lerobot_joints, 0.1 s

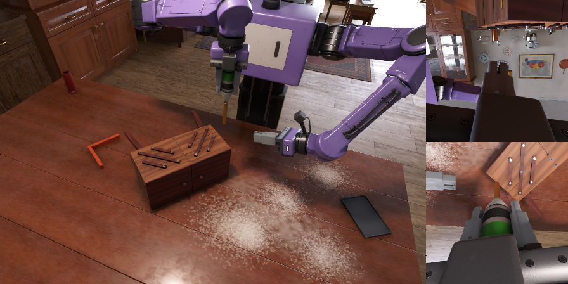R joints 107 21 99 93 -26 -130 108, 445 -14 378, 1 0 -100, 26 -96 1, 37. L joints 125 45 22 110 48 -61 47, 431 96 221, -11 -96 -27, 96 -17 22, 2. Torso joints 757. Base. Camera 1066 182 785, -68 -25 -69, -38 93 3
{"right_j1.pos": 107.4, "right_j2.pos": 20.6, "right_j3.pos": 98.8, "right_j4.pos": 93.5, "right_j5.pos": -26.2, "right_j6.pos": -129.9, "right_j7.pos": 107.9, "right_grip.pos": 39, "left_j1.pos": 124.8, "left_j2.pos": 44.7, "left_j3.pos": 22.0, "left_j4.pos": 110.0, "left_j5.pos": 47.6, "left_j6.pos": -61.2, "left_j7.pos": 47.4, "left_grip.pos": 2, "t1.pos": 756.9, "forward.pos": 0.0, "left.pos": 0.0, "turn_left.pos": 0.0}

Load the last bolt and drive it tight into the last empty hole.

{"right_j1.pos": 108.8, "right_j2.pos": 19.2, "right_j3.pos": 98.5, "right_j4.pos": 94.4, "right_j5.pos": -25.2, "right_j6.pos": -128.6, "right_j7.pos": 109.6, "right_grip.pos": 29, "left_j1.pos": 118.2, "left_j2.pos": 41.6, "left_j3.pos": 29.3, "left_j4.pos": 110.6, "left_j5.pos": 55.7, "left_j6.pos": -59.2, "left_j7.pos": 52.0, "left_grip.pos": 0, "t1.pos": 757.0, "forward.pos": 0.0, "left.pos": 0.0, "turn_left.pos": 0.0}
